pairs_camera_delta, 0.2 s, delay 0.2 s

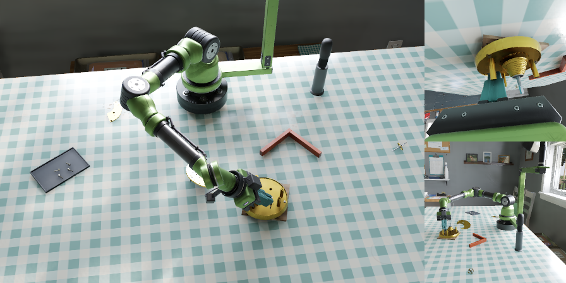R 146 158 1392, 67 35 65, -22 -74 63, 3. Camera 1974, 0 -65 -76

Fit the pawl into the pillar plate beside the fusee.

position x=-1 y=+0 z=+0 rotation rx=+0.0 ry=-0.2 rz=+0.2 grip=+15
